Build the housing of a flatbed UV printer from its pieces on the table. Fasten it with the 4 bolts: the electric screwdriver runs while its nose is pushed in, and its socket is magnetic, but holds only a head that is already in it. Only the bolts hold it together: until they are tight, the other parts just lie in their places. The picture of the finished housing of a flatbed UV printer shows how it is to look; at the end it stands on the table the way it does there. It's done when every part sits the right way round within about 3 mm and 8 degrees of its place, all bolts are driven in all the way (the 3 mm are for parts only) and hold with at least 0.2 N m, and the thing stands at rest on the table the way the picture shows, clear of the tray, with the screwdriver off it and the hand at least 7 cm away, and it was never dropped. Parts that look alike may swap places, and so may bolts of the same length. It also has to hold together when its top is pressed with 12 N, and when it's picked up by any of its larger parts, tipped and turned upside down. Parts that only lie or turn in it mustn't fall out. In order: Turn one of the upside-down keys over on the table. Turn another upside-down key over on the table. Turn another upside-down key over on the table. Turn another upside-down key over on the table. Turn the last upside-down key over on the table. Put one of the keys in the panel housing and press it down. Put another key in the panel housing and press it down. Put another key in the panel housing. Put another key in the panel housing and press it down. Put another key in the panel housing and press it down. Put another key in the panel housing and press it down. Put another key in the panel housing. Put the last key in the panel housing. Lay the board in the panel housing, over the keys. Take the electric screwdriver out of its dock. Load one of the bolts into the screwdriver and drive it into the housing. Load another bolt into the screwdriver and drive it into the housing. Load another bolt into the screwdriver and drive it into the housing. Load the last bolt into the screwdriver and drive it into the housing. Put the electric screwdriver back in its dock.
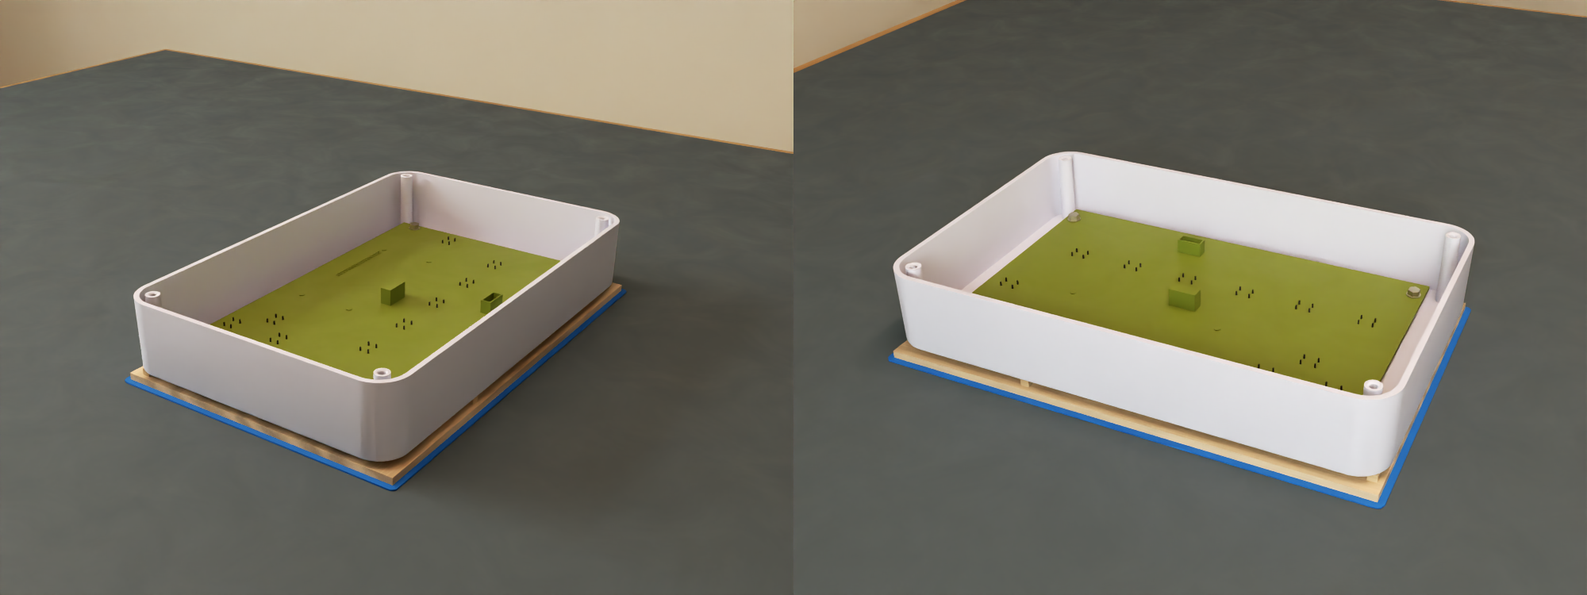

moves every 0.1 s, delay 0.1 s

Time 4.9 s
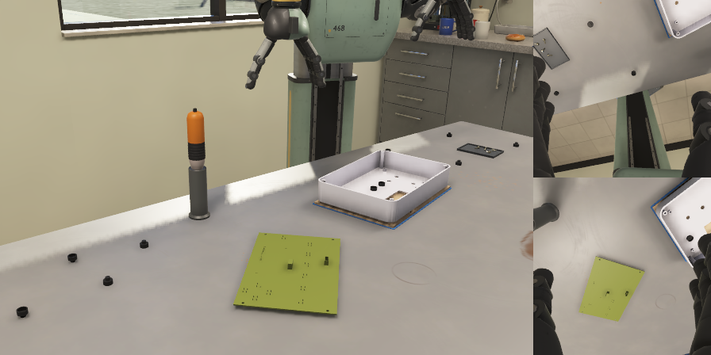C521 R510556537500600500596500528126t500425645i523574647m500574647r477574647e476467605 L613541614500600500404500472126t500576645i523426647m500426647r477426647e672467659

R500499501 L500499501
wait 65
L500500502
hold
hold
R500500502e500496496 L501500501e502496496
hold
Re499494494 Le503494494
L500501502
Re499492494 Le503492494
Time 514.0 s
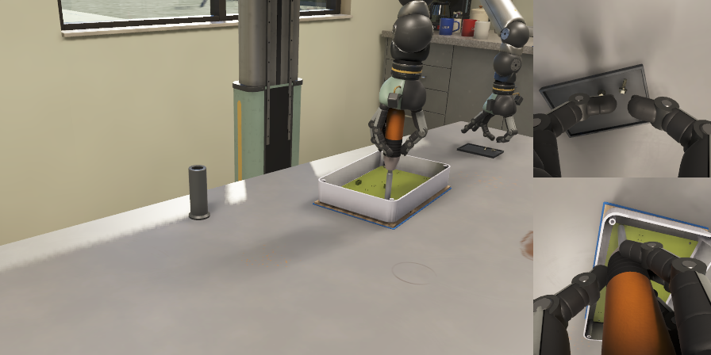C521 R568588523495600503407494537029t500480644i523507646m500527645r477506646e512475542 L673622647500600500548500412009t500514629i523398629m500488631r477397629e658499700

hold
hold
hold
hold
hold
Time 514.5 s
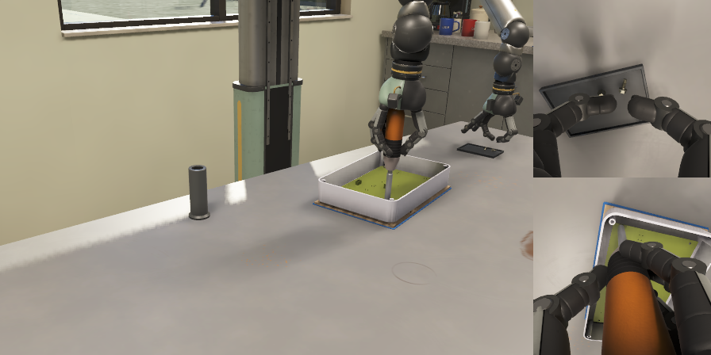C521 R568588523495600503407494537029t500480644i523507646m500527646r477506646e512475542 L673622647500600500548500412009t500514629i523398629m500488631r477397629e658499700

R498503501
Rr500490496
hold
hold
hold
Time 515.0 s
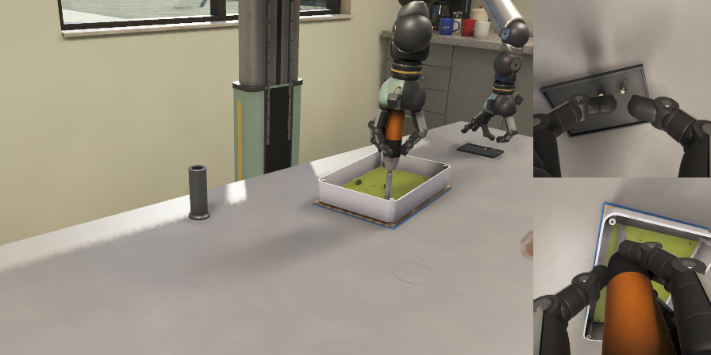C521 R568589523495600503407495537030t500480644i523507646m500528645r477506646e512475542 L673622647500600500548500412009t500514629i523398629m500488631r477397629e658499700

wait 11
Rr500492496
hold
hold
hold
hold
hold
hold
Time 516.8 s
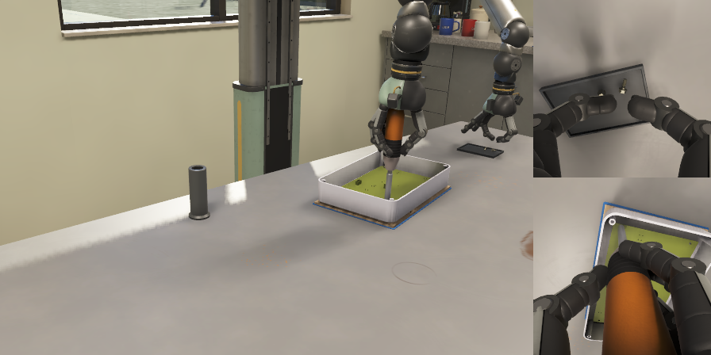C521 R568589523495600503407495537030t500480644i523507646m500528645r477506646e512475542 L673622647500600500548500412009t500514629i523398629m500488631r477397629e658499700

hold
hold
hold
hold
hold
Ri500489495
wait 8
R498500501
R498497501
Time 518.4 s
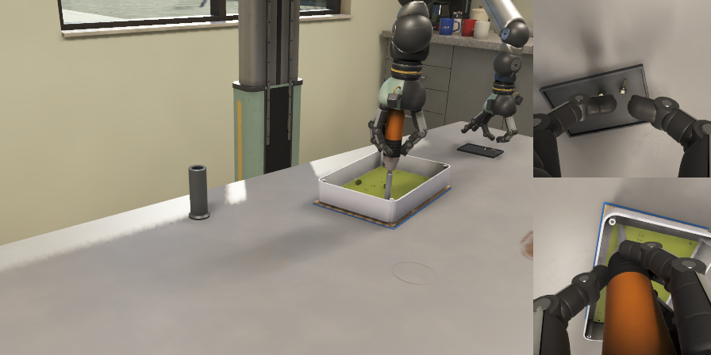C521 R568588524495600503407495537030t500480644i523507646m500528646r477506646e512474542 L673622647500600500548500412009t500514629i523398629m500488631r477397629e658499700

R498495501
R498495501
R498492501
R499487501
R499478501
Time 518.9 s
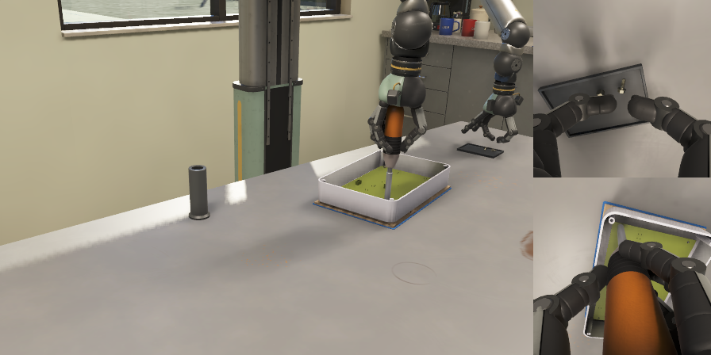C521 R567586523495600503407495536030t500480644i523507646m500528646r477506646e511473542 L673623647500600500548500412009t500514629i523398629m500488631r477397629e658499701

R499471502
R501465506r500492497
R503463514
R508470527
R514480539
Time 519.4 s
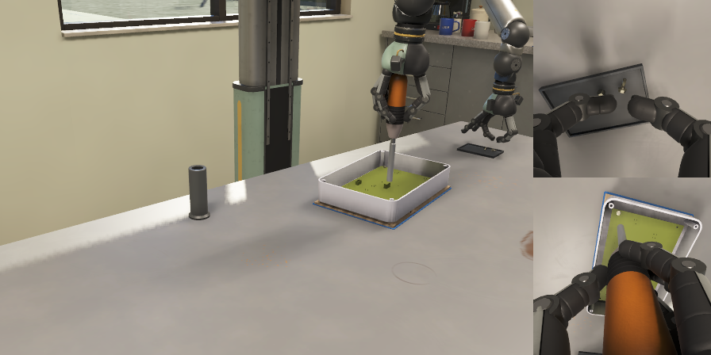C521 R569570528496600503407495537030t500480644i523507646m500528646r477506647e507464541 L673622647500600500548500412009t500514629i523398629m500488631r477397629e658499701

R516486545r500492496
R516488547501500500500
R516489547
R515489548
R515489546
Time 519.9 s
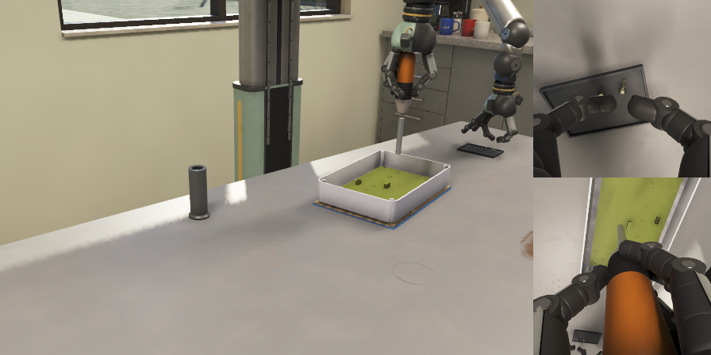C521 R579563555496600503407495537030t500480644i523507646m500528646r477506646e515461544 L673623647500600500548500412009t500514629i523398629m500488631r477397629e658499700

R516489546e527489514
R516489547
R516488546e528492516
R516489547
R516489546
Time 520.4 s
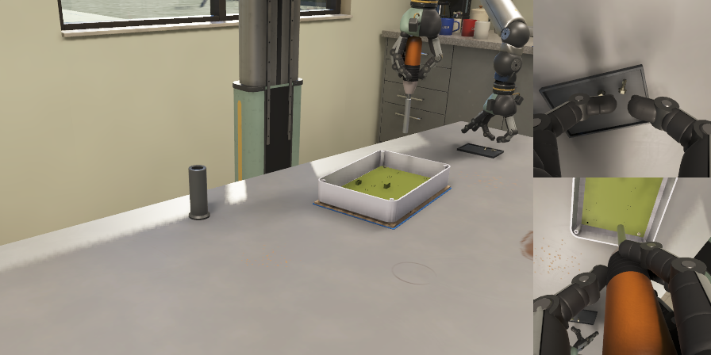C521 R589557580496600503407495537030t500480644i523507646m500528646r477506646e529456552 L673622647500600500548500412009t500514629i523398629m500488631r477397629e658499700

R516490547e529493523
R515489546e529486527
R515489544
R513489541
R509492530m500479492 L498499500
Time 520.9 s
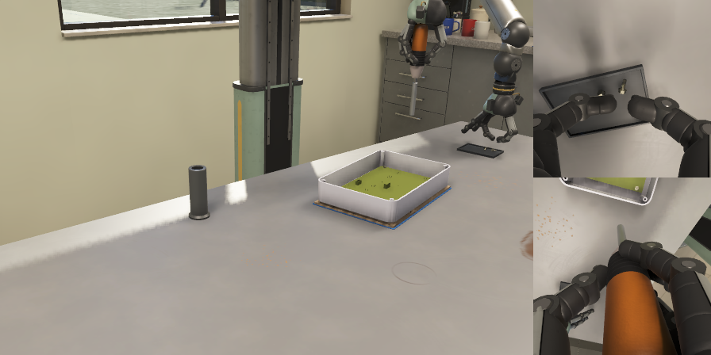C521 R598553603495600503407495537029t500480644i523507646m500528646r477506646e542453562 L673623647500600500548500412009t500514629i523398629m500488631r477397629e658499700

R506494519
R502496509
hold
R498498500
hold
